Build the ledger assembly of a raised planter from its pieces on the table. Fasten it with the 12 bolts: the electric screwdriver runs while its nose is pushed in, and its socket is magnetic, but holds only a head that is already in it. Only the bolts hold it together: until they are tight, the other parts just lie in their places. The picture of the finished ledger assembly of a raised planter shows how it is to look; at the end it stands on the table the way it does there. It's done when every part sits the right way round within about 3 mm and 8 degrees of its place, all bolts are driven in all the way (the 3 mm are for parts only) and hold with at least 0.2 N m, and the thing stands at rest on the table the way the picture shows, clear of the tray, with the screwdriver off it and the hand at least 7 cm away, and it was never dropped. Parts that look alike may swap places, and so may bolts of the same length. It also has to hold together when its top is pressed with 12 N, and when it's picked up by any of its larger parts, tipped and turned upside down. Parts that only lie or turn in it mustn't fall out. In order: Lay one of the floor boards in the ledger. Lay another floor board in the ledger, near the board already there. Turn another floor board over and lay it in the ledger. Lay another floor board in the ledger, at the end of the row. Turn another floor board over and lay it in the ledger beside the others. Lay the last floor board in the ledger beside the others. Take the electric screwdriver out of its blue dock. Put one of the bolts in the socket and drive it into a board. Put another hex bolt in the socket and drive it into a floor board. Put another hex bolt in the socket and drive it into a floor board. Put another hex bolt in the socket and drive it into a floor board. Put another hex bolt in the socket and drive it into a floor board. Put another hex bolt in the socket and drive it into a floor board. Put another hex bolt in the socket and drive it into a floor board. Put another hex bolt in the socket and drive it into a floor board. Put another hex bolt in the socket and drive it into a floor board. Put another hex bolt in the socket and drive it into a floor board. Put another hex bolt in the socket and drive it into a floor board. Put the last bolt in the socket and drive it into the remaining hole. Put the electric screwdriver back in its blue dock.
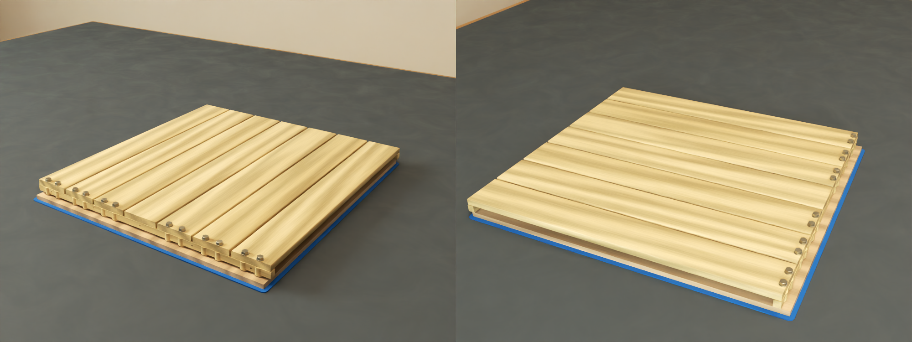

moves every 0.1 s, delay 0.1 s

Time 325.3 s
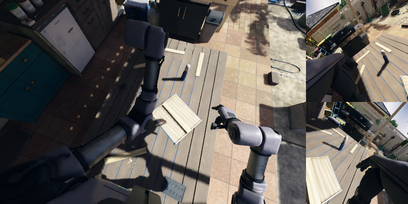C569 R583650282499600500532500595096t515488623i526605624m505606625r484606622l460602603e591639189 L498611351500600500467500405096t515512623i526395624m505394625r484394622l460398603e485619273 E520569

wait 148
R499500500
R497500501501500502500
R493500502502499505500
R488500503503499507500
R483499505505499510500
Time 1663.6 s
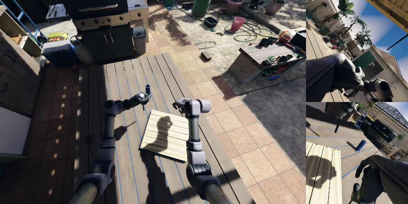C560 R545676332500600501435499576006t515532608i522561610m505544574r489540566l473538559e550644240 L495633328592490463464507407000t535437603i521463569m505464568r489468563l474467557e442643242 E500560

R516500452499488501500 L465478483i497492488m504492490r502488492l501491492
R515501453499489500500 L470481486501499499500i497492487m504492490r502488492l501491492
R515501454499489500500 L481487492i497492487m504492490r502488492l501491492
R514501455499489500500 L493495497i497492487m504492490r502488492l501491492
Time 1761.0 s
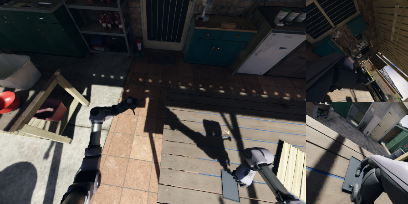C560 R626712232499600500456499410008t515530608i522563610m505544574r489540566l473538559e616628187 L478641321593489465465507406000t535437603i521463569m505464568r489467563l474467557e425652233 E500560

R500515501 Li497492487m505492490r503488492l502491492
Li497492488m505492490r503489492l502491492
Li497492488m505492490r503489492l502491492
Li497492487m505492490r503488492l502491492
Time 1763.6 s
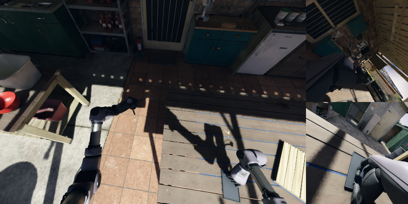C560 R625718231499600500455499411008t515530608i522563610m505544574r489540566l473538559e611634187 L478641321593489465465507406000t535437603i521463569m505464568r489467563l474467557e425652233 E500560

R500500500 Li497492487m505493490r503489491l502491492
Li497492487m505492490r503489492l502491492
Li497492488m505492490r503488492l502491492
Li497492488m505492490r503488492l502491492
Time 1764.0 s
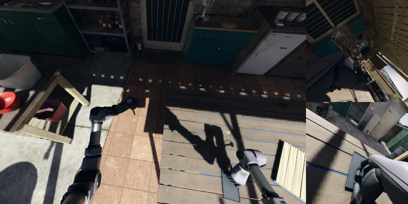C560 R625718231499600500455500411008t515530608i522563610m505544574r489540566l473538559e611634187 L478641321593489465465507406000t535437603i521463569m505464568r489468562l474467557e425652233 E500560

Li497492487m505493490r503488492l502491492
Rt501500501 Li497492487m505493490r503488492l502491492
Li497492487m505493490r503488492l502491492
Li497492488m505492490r503488492l502491492
R500500499 Li497492488m505492490r503488492l502491492
R500501497t500499501 Li497492487m505493490r503488492l502491492
R500501497 Li497492487m505493490r503488492l502491493
R499501497 Li497492487m505493490r503488492l502491493
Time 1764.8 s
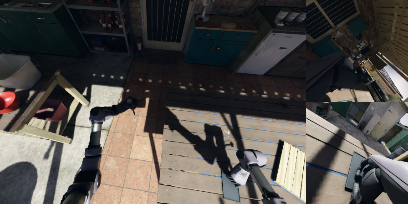C560 R625718231499600500455500411008t516531608i522563610m505544574r489540566l473538559e611634187 L478641321593489465465507406000t535437603i521463569m505464568r489467563l474467557e425652233 E500560

R499501496 Li497492488m505493490r503488492l502491492
R500500496 Li497492487m505493490r503488492l502491492
R500500497 Li497492487m505493490r503488492l502491492
R499501498t500500499 Li497492487m505493490r503488492l502491492
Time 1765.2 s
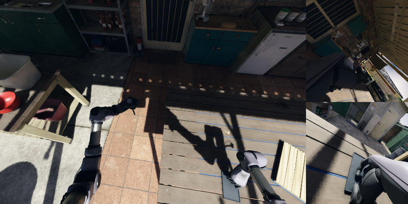C560 R625718229499600500455499411009t516530609i522563610m505544574r489540566l473538559e612633186 L478641321593489465465507406000t535437603i521463569m505464568r489467563l474467557e425652233 E500560

R499501498 Li497492487m505493490r503488492l502491492
R500501498 Li497492488m505493490r503488492l502491492
R500500499 Li497492488m505493490r503488492l502491492
Li497492487m505493490r503489492l502491492
